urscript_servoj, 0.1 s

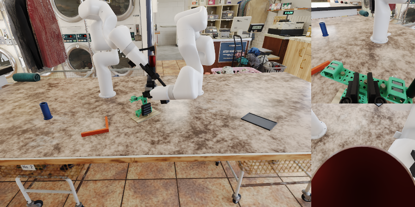R joints 21 -26 20 148 62 43 92, 321 15 251, 3 66 -75, 100 -4 0, 30. L joints -136 -29 150 122 79 97 -151, 383 -4 140, -49 -84 -24, -86 50 0, 12. Camera 1271 55 525, -89 -2 -45, 0 100 -3
servoj([0.3697, -0.4608, 0.3578, 2.5754, 1.0807, 0.7519, 1.6066]) # right
rq_move(170) # right
servoj([-2.3731, -0.5012, 2.6155, 2.1291, 1.3765, 1.6867, -2.6354]) # left
rq_move(221) # left

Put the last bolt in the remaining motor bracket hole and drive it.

servoj([0.3726, -0.4545, 0.3600, 2.5843, 1.0896, 0.7407, 1.5938]) # right
rq_move(255) # right
servoj([-2.3736, -0.5116, 2.6163, 2.1309, 1.3796, 1.6859, -2.6457]) # left
